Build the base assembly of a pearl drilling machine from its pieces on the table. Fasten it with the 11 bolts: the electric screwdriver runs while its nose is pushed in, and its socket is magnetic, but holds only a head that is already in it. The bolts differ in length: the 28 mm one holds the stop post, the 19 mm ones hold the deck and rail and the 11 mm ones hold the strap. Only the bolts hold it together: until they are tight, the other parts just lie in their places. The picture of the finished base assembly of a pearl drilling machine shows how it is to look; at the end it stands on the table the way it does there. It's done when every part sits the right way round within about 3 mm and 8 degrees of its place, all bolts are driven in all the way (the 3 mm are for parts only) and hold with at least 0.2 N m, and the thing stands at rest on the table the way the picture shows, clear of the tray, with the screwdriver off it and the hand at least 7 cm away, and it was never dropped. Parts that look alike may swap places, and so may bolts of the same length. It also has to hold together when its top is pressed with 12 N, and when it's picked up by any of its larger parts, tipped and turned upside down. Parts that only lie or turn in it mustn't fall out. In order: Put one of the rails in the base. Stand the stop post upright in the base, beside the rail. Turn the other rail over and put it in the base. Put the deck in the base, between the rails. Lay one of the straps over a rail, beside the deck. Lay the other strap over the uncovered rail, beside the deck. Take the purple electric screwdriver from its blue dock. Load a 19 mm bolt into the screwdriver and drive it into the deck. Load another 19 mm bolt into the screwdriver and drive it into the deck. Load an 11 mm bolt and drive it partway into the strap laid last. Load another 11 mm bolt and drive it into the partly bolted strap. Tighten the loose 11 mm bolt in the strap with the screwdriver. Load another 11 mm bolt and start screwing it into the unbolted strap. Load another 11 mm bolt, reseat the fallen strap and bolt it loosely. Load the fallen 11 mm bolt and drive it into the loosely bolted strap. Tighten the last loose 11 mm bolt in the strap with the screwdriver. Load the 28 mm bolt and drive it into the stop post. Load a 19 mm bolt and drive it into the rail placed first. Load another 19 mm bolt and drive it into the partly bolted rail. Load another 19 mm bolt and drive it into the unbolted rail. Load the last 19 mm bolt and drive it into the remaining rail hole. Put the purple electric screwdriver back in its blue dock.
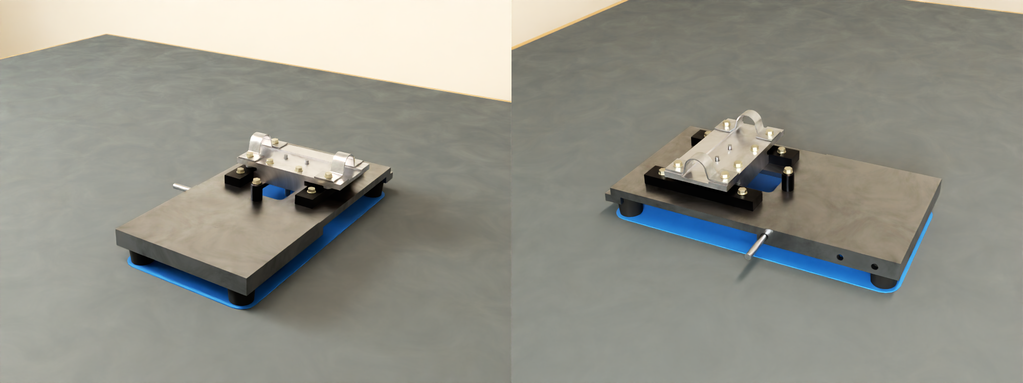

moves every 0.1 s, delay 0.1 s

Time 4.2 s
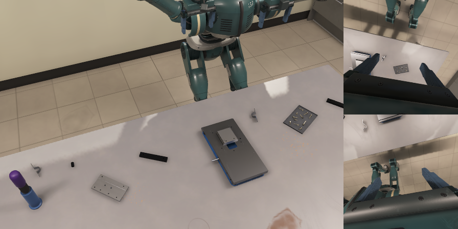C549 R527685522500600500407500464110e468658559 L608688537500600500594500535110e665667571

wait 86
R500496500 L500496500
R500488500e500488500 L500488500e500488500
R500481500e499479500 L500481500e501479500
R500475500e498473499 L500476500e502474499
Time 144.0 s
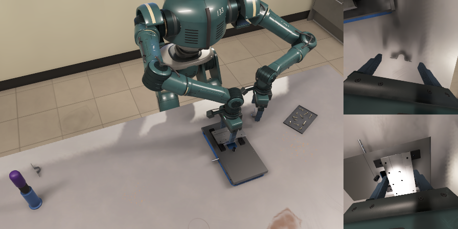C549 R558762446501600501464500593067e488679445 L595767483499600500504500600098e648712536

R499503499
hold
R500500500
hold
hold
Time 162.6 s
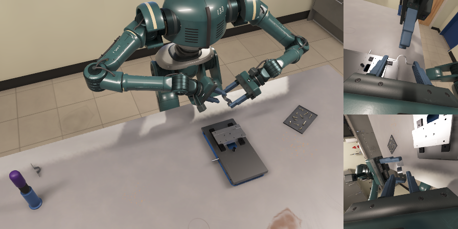C549 R550725464576558529445581479031e434691457 L555732467419550469465500593066e645722541

hold
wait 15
R501501501
R506504503500499500500
R510508505
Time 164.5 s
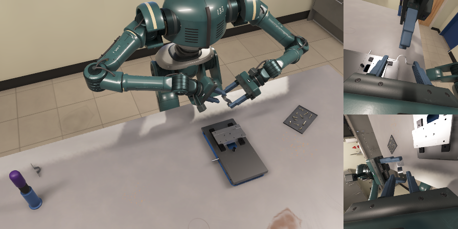C549 R550725464576558529445581479031e434691456 L555732467419550469465500593066e645722541

R511508504
R510507504
R508507503
R506506502
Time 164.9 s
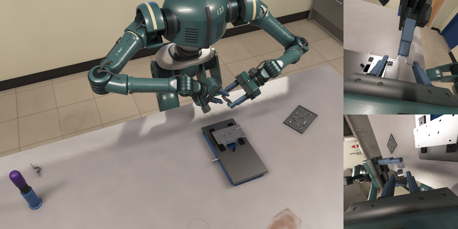C549 R554728466576558529446581479031e438692454 L555732467419550469465500593066e645722541

R503503501
hold
R500500500
R500500500500500499470
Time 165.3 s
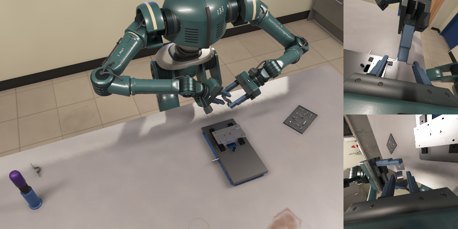C549 R556730467576558529446581479031e440693453 L555732467419550469465500593066e645722541

hold
hold
hold
hold
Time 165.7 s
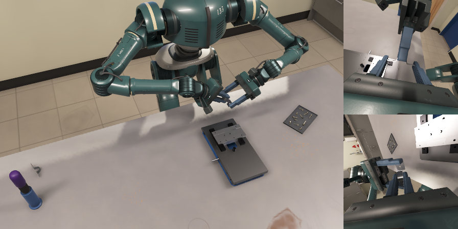C549 R556730467576558529446582479014e439693454 L555732467419550469465500593066e645722541

hold
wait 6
L500499500500500500516
hold
hold
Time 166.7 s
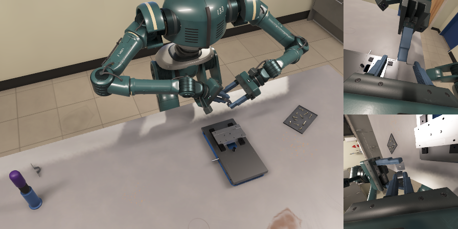C549 R556730467576558529446582479014e439694454 L555732467419550469464500593075e645722541

hold
hold
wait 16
L504498502
L511493505
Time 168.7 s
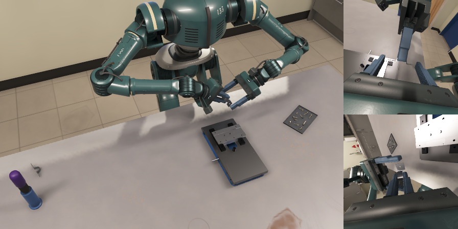C549 R556730467576558529446582479014e439693454 L555732467419550469465500593082e645722541

L520489508
L529486510
R503502498499500503500 L538487511
R507507493497500508500 L545492512
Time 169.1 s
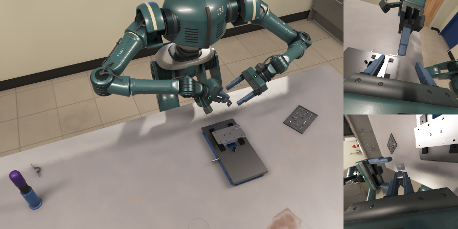C549 R556730467576558529446582479014e439693454 L563728470419550469464500593082e649718547

R514514488494500516500 L549498511
R520522484491501526500 L550502510
R523528480487501534500e575470478 L546506509
R522532477485500537500 L538512507e503491519
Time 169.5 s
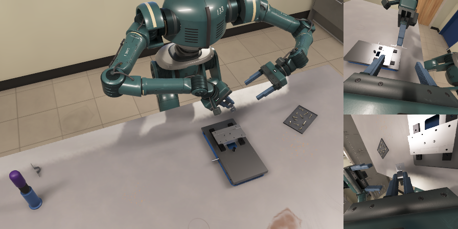C549 R561736462560576524429565473014e454688447 L584726474419550469464500593082e654710561

R519532478486500535500 L527514505
R514528482488501529500 L516513504
R509525488491501522500 L508511503
R505519493494500514500
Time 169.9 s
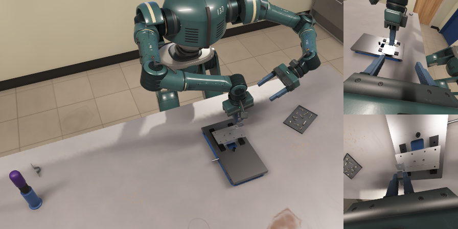C549 R570749453515599506408516465014e489679445 L596731477419549469464500593082e655707568

R502515497497500508500
R501512499
R501509500 L500500500
R501504500500500500500
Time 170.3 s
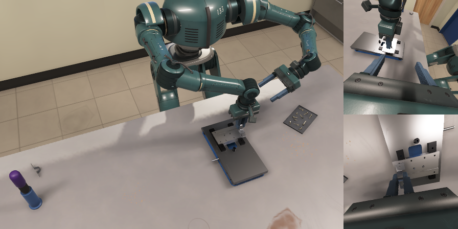C549 R571756451500600501406500465014e499681448 L597732477419550469464500593082e655707568

hold
hold
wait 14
R500501500
R500503501
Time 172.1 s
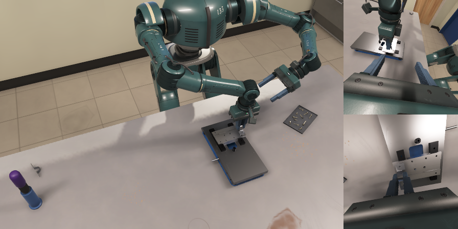C549 R572757451500600501406500465014e500681448 L597732477419550469464500593082e655707568

R500505501
R500506501499500500500
R500505500
R500503499
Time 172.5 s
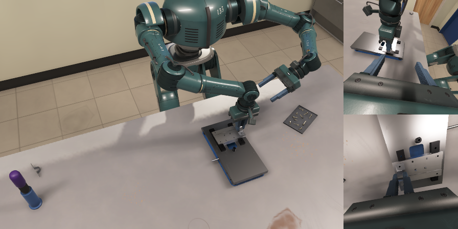C549 R571759452500600500406500465014e500682448 L597732477419550469464500593082e655707568

R501502498
R501503499
R501503500
R500502499
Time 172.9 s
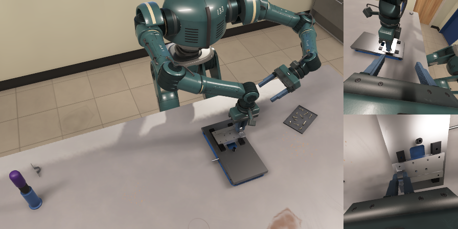C549 R572761451500600500406500465014e500683448 L597732477419550469464500593082e655707568

R500502498
R500503498
R500504498
R500500500
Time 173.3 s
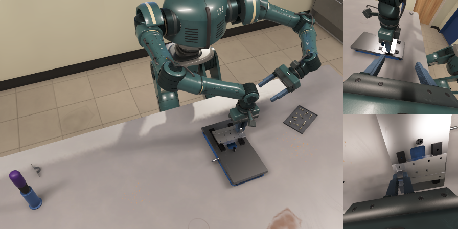C549 R572761451500600500406500465014e501683448 L597732477419550469464500593082e655707568

hold
hold
hold
hold
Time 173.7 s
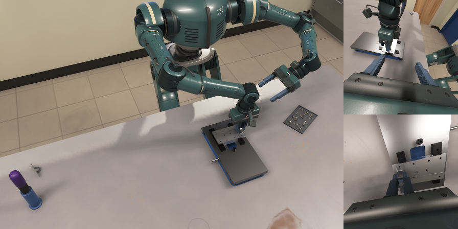C549 R572761451500600500406500465014e501683448 L597733477419550469464500593082e655707568

hold
hold
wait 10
R499501501
hold
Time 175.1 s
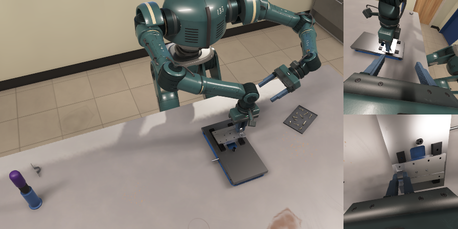C549 R572761451500600500406500465014e501683448 L597732477419550469464500593082e655707568

hold
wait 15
R500500500500500500515
R500500500500500500509
hold
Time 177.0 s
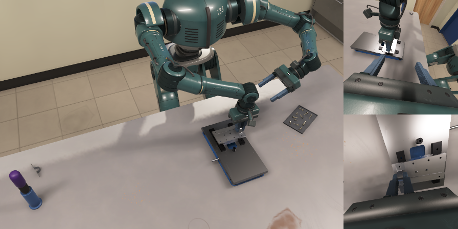C549 R572761451500600500406500465015e500683448 L597732477419550469464500593082e655707568

hold
hold
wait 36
R500493500
R500485500
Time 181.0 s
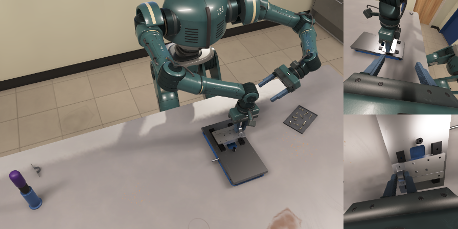C549 R572761451500600500406500465023e500683448 L597732477419550469464500593082e655707568

R501479500
R500477501
R500479500
R500485500
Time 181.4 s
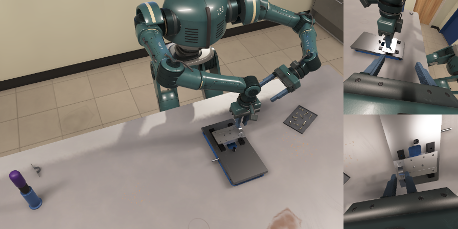C549 R572752451500600500406500465023e499679448 L597732477419550469464500593082e655707568

R500493500
R500498500
hold
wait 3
B500498500
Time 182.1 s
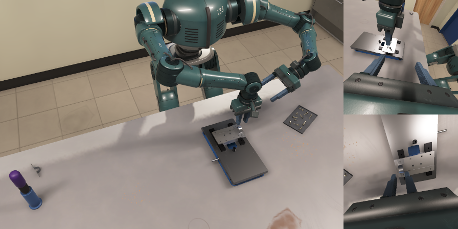C549 R572749451500600500406500465023e499677448 L597732477419550469464500593082e655707568

B500494500
B500488500
B500483500
B500479500
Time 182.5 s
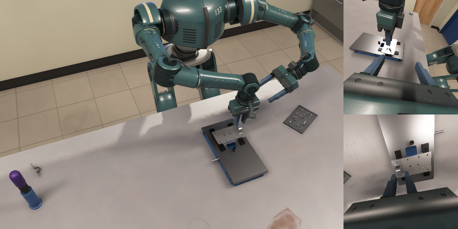C549 R569749450500600500406500465023e497677447 L594732476419549469464500593082e652707567

B501475500
B501471500
B500468500
B500466500
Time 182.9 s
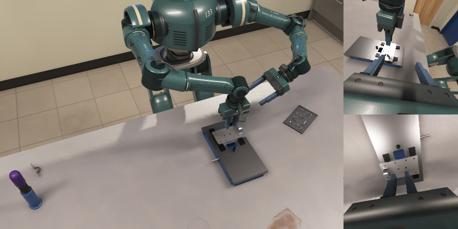C549 R558749446500600500406500465023e487677443 L584733472419550469464500593082e643707563

B501464500
B501463500
B500463500
B500465500
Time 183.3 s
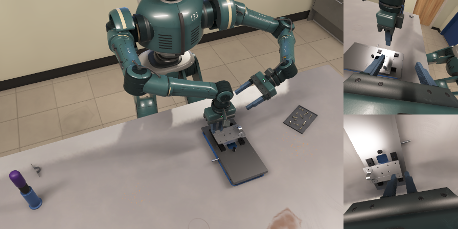C549 R543749440500600500406500465023e472677437 L569733466419550469464500593082e628707558

B501466500
B501468500
B500471500
B500475500
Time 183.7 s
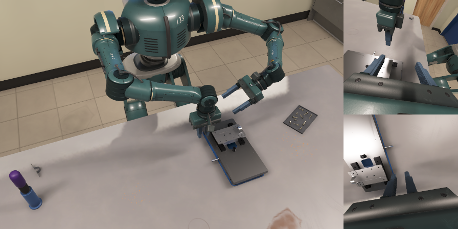C549 R530749434500600500406500465023e458677431 L555733460419550469464500593082e614707552

B500479501
B500484501
B500489500
B500494499
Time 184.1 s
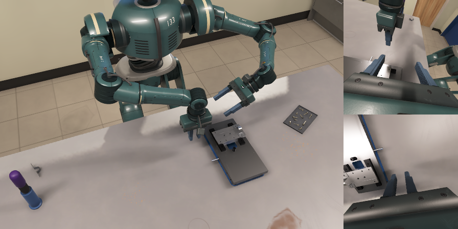C549 R522749432500600500406500465023e450677428 L547732458419550469464500593082e605707549

hold
hold
hold
hold
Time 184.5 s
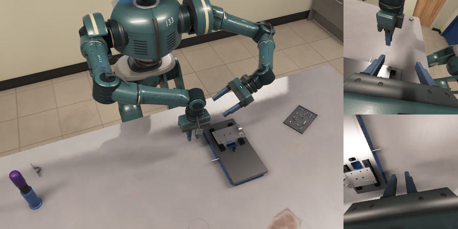C549 R521749431500600500406500465023e448677428 L547732457419550469464500593082e604707548

hold
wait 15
R498500500500500500540
R489501499500502500540
R478501497500504500540
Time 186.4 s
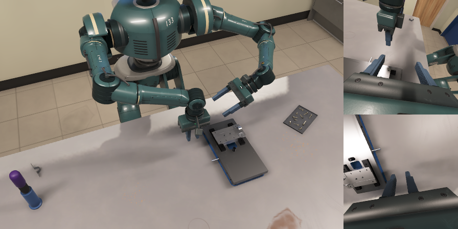C549 R520749431500600500406500465031e448677428 L547732457419550469464500593082e604707548

R464502495500506500540
R454503494500508500540
R449503494500509500540
R448503494500510500536
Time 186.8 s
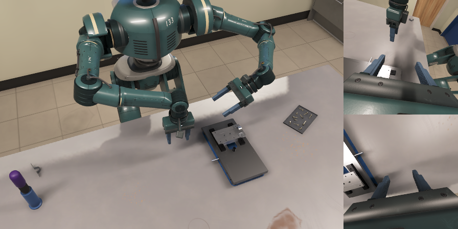C549 R504750429500600500403500475067e434676425 L546732457419550469464500593082e604707548

R449503494500511500500
R450503493501511501500
R449502493501511501500e452496508
R448502493500512500500
